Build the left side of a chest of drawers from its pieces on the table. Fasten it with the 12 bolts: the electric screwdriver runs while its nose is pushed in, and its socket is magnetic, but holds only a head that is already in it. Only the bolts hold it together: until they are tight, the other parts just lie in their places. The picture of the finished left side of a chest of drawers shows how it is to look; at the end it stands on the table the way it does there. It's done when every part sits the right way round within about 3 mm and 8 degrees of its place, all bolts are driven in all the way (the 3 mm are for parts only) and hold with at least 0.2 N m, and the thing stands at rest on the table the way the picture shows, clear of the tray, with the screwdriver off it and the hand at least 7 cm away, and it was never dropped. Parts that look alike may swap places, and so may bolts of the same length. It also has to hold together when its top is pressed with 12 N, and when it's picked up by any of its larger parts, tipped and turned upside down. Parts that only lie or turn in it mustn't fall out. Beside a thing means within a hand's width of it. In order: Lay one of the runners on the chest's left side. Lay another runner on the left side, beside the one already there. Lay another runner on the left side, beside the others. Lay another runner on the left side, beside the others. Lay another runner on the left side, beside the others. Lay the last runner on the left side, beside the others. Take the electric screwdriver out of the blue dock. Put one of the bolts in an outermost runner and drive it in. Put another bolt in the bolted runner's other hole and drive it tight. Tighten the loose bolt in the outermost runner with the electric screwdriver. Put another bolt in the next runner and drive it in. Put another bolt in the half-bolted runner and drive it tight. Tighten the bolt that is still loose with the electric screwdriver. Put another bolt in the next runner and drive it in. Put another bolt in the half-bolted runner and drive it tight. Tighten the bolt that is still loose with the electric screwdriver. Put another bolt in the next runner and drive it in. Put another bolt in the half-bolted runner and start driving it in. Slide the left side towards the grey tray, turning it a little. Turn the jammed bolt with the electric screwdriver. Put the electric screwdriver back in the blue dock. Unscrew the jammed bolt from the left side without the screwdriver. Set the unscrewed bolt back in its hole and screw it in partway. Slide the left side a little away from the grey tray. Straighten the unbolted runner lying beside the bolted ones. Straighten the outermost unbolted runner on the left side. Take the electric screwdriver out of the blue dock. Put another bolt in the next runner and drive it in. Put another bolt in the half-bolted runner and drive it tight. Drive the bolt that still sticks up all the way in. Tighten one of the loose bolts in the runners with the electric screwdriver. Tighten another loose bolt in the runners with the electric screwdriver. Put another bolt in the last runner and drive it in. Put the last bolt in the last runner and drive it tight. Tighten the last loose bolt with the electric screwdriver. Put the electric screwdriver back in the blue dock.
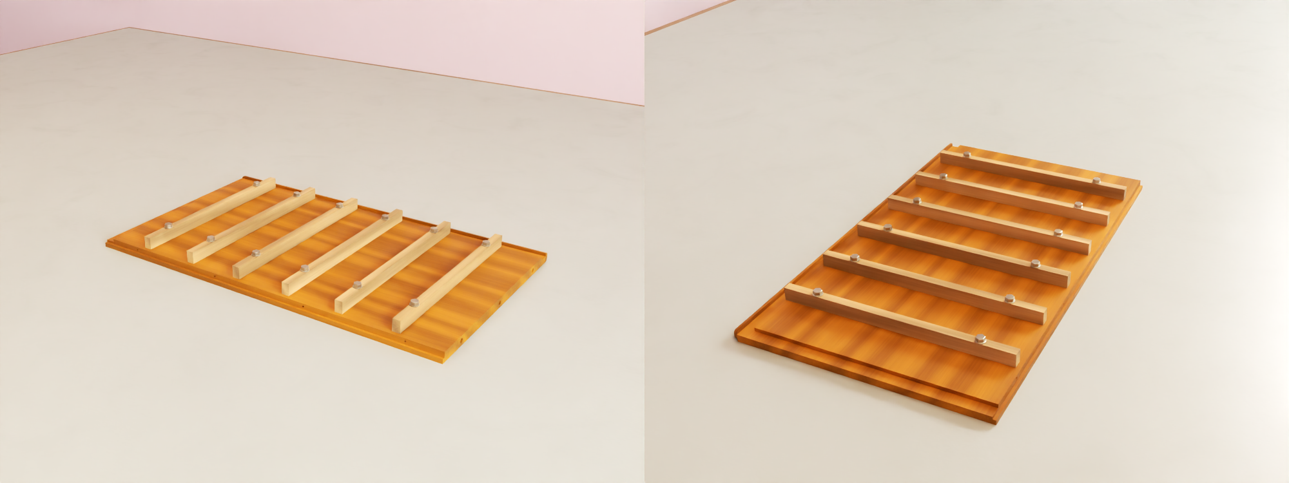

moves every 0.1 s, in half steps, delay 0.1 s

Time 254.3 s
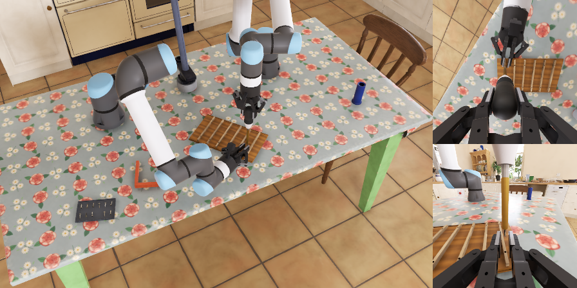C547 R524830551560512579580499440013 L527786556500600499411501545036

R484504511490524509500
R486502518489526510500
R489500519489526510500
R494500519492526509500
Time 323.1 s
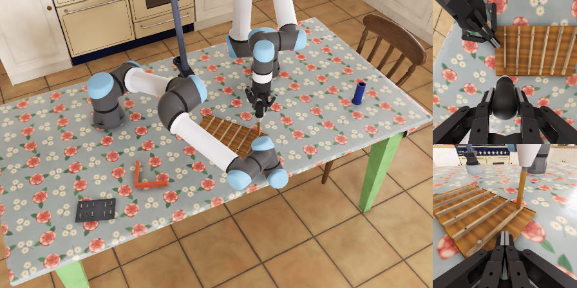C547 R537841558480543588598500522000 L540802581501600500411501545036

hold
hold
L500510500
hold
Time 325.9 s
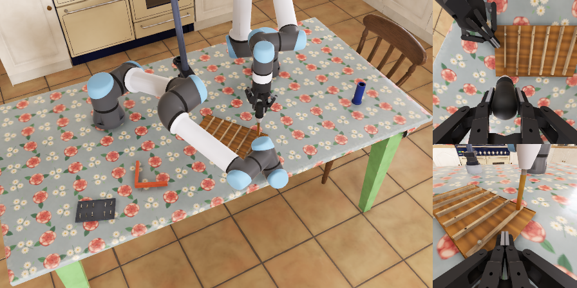C547 R537841558480543588598500522000 L540803581501600500411501545036

hold
hold
hold
hold
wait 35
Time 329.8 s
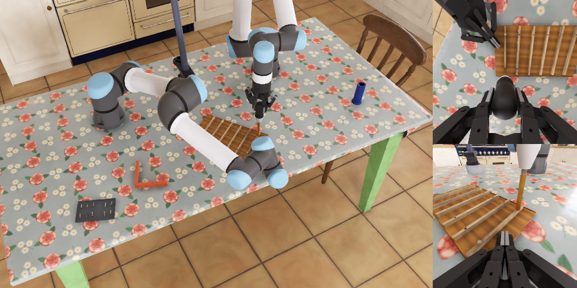C547 R537841558480543588598500522000 L540803581501600500411501545036

L500504500
L500494500
L500480500
L499468497
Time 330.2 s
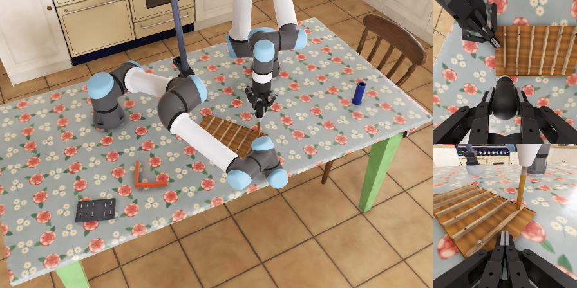C547 R537841558480543588598500522000 L540801581501600500411501545036

L490460478
L478466455
L469482441
L463494431
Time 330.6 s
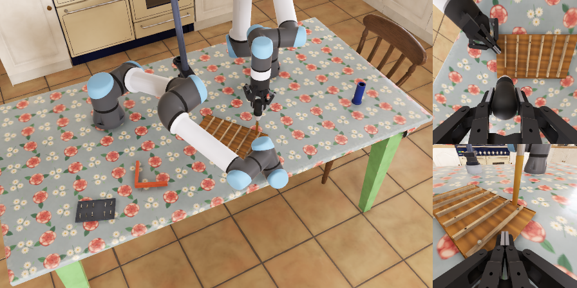C547 R537841558480543588598500522000 L537794574501600499411501545036

L463500429
L463500429
L470508443
L479516458
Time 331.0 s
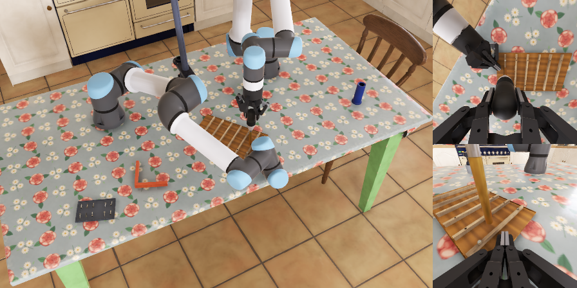C547 R537841558480543588598500522000 L529794559501600500411501545036

L490518478
L497516492
L500508500
hold
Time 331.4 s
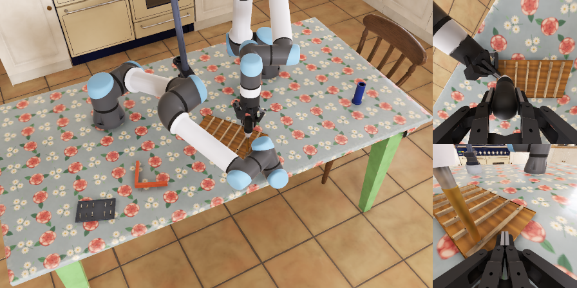C547 R537841558480543588598500522000 L527798555501600499411501546036

L500498500
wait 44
L500500500
L501502503
L501504503
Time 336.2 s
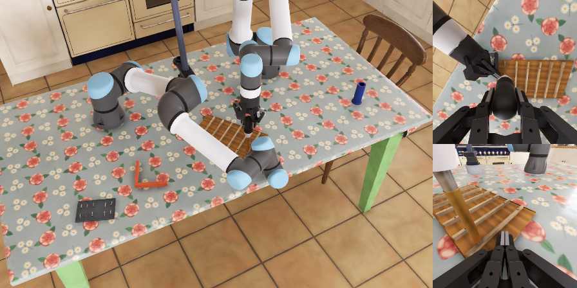C547 R537841558480543588598500522000 L527799555501600499411501545036

L500508500
L500510500
L500512500
L500512500
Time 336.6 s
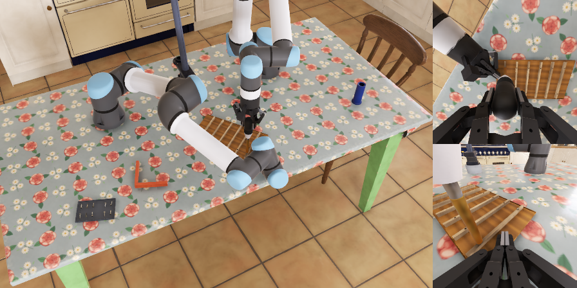C547 R537841558480543588598500522000 L527800555501600499411501545036

L500512500
hold
L500508500
L500508500
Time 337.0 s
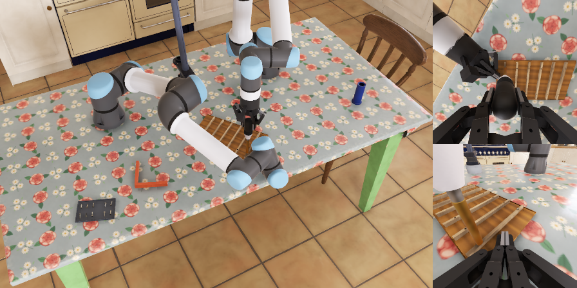C547 R537841558480543588598500522000 L527801555501600499411501545036

L500510500
hold
hold
L500510500
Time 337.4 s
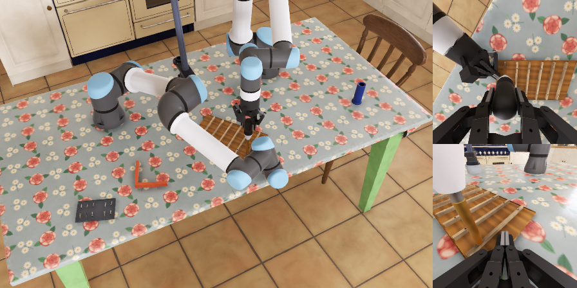C547 R537841558480543588598500522000 L527802555501600499411501545036

hold
hold
L500510500
hold
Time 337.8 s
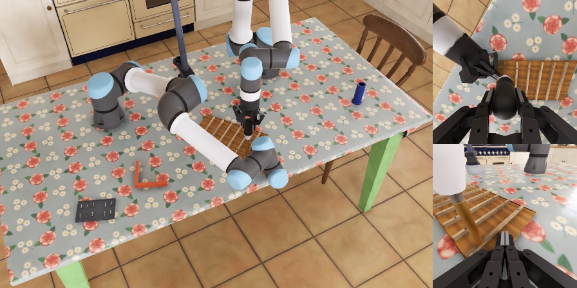C547 R537841558480543588598500522000 L527802555501600499411501545036

hold
L500510500
hold
hold
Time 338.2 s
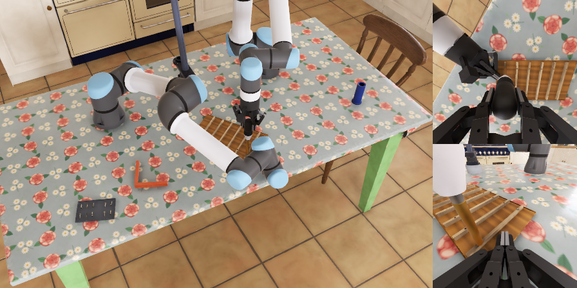C547 R537841558480543588598500522000 L527802555501600500411501545036

L499510502
hold
L500512500
hold
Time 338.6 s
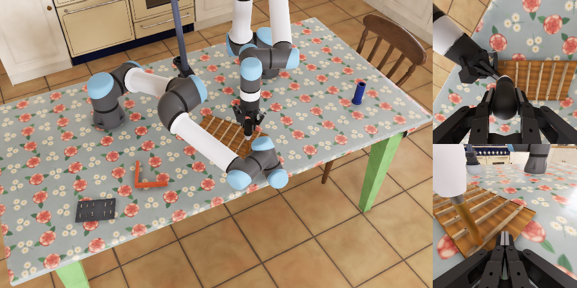C547 R537841558480543588598500522000 L527802555501600499411501545036

L502510501
hold
hold
L500512500
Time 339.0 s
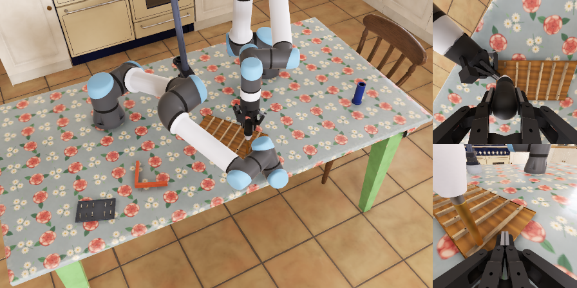C547 R537841558480543588598500522000 L527803555500600499411501545036

hold
hold
L499510502
hold
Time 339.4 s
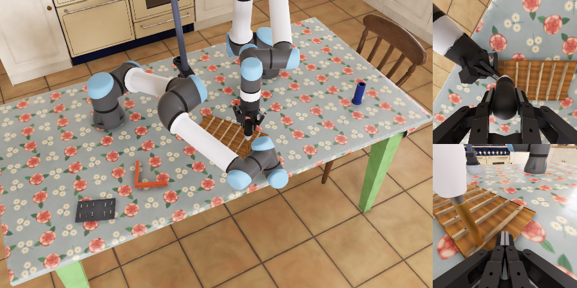C547 R537841558480543588598500522000 L527803555501600500411501545036

hold
L500512500
hold
hold
hold
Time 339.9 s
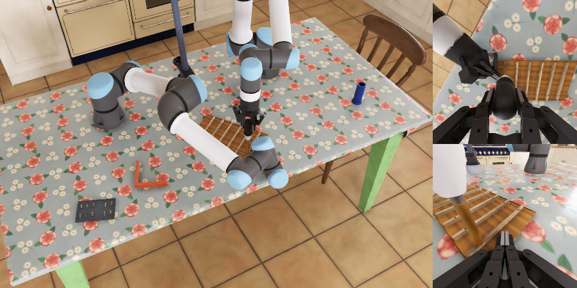C547 R537841558480543588598500522000 L527803555501600500411501545036

hold
L500510500
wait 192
L501508503
L501502503
L500490500
L500476500
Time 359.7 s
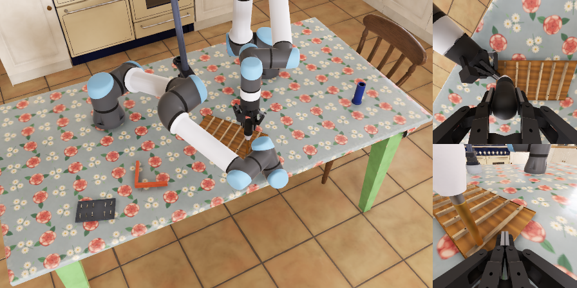C547 R537841558480543588598500522000 L527802555500600499411501545036

L500456500
L501432498
R500506500498498499514 L501422498
R500490500 L500420500
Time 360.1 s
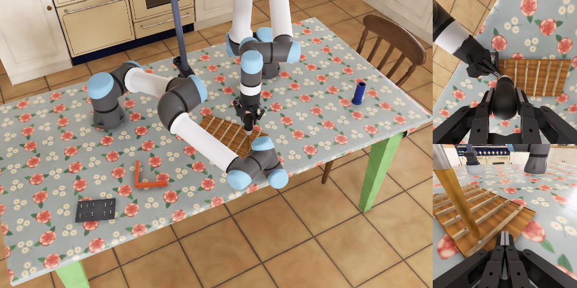C547 R537841558480543588598500522000 L527793555501600499411501545036

R493472495497500501500 L499430502
R484448482496502500488 L499448502
R464450467495500498500 L500468500
R433468458490500498500 L500484500
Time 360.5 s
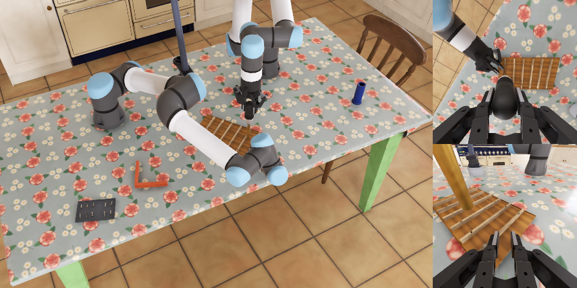C547 R536836556480545587598500522020 L527778556501600499411501546036

R410488456486502498500
R401494457485504495500
R402496459482502496500
R402496459477502497500
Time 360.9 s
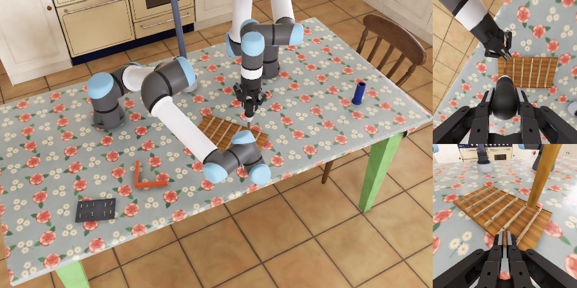C547 R518832547483552584598500520005 L527777556501600499411501545036

R401496456476502496505
R400498454476502496500
R401500457476502496500
R401498457474504495500
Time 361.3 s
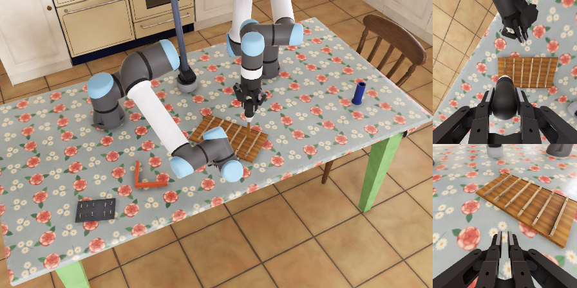C547 R496831537486565575598500518010 L527777556501600499411501545036

R403498457473504497500
R402498455473502497500
R403500457473502497500
R401498457471504496500
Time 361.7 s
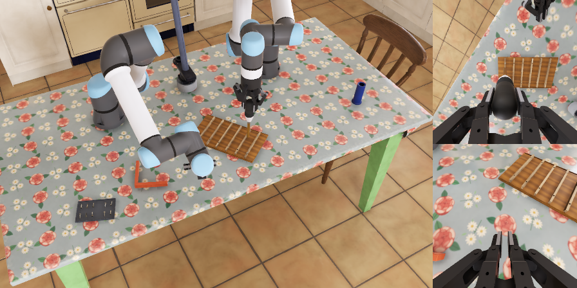C547 R474831528491578562599499515010 L527777556501600499411501545036

R400498454470504498500
R402498455472502499500
R402498455472502499500
R400498454472502499500
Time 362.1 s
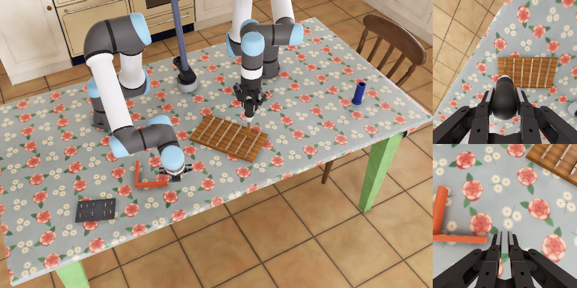C547 R452831518495589546599500512010 L527777556501600499411501545036

R402498455475504498500
R402498455475504498500
R402496455474502499500
R402494455476502500500
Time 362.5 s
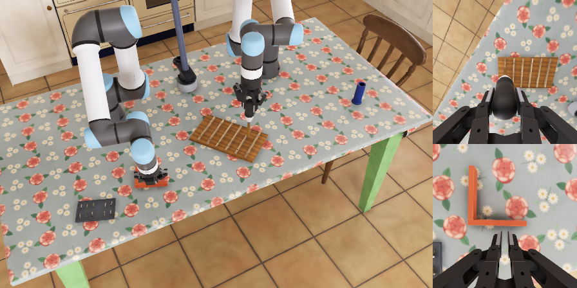C547 R430831509498596528600499509010 L527777556501600499411501545036

R402496455478502501500
R401498457478502499500
R401500457480502500500
R400502454482502501500
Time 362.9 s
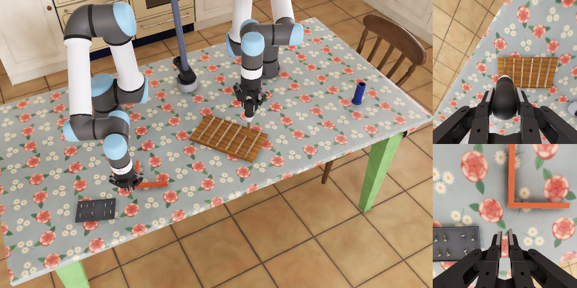C547 R408830499500599512600500507010 L527777556501600499411501545036

R407512457485502500500
R428528466489502500500
R452538475493502501500
R477536488
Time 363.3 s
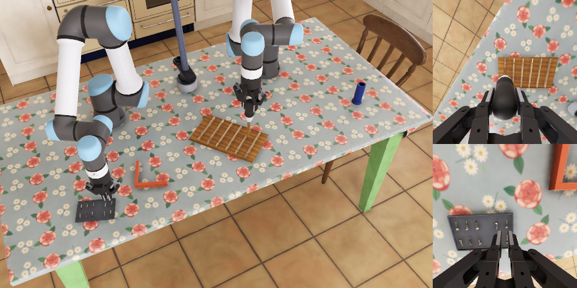C547 R389833491501600501600499505010 L527777556501600499411501545036

R495524496
R501512498
hold
hold
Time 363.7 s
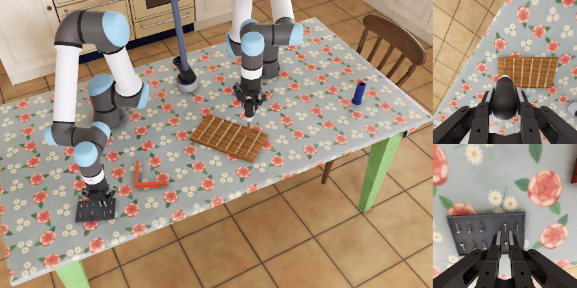C547 R385839489500600500600500504010 L527777555501600499411501546036

hold
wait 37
R502504501
R502506501
R500508500
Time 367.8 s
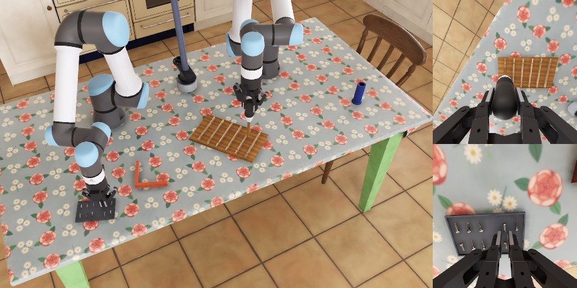C547 R386839489500600500600500505010 L527777556501600499411501545036

R500508500
R500510500
R500510500
R500512500
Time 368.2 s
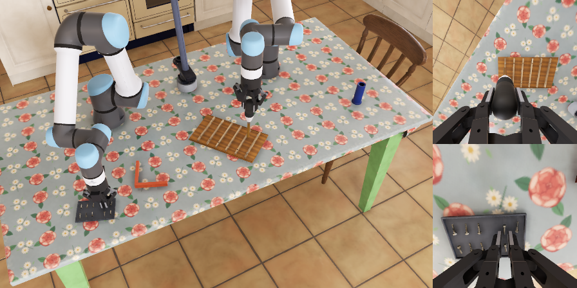C547 R386841489500600499600500504010 L527777556501600499411501545036

R500510500
R500506500
R500504500
hold
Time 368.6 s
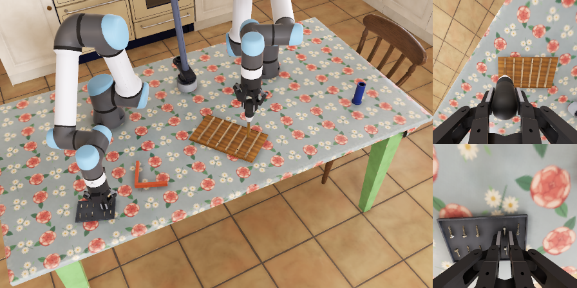C547 R386843489500600499600500504010 L527777556501600499411501545036

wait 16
R500502500500500500495
R500502500500500500495
R500502500500500500494
R500498500
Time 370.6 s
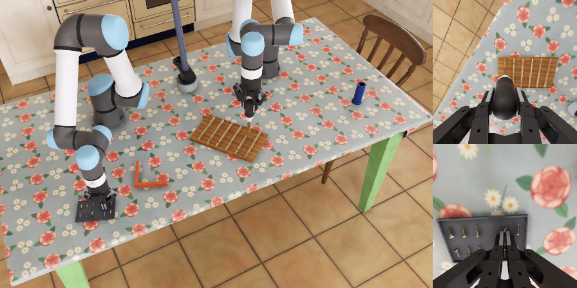C547 R386843489500600499600500504002 L527777556501600499411501545036

hold
R500504500
hold
hold
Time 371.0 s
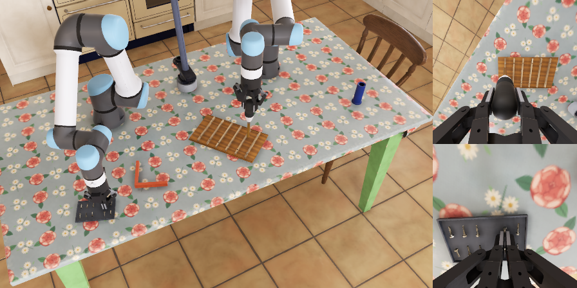C547 R386843489500600499600500504002 L527777556501600499411501545036

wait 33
R500494500
R502480501
R516462507502500501500
R542452519508500501500
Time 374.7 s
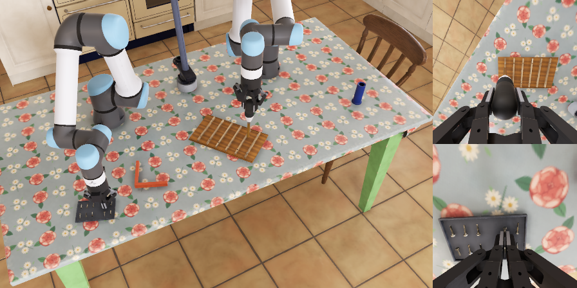C547 R386841489500600499600500504002 L527777556501600499411501545036

R569460528515500500500
R589476537522500501500
R600488542528500501500
R602492541530500500500
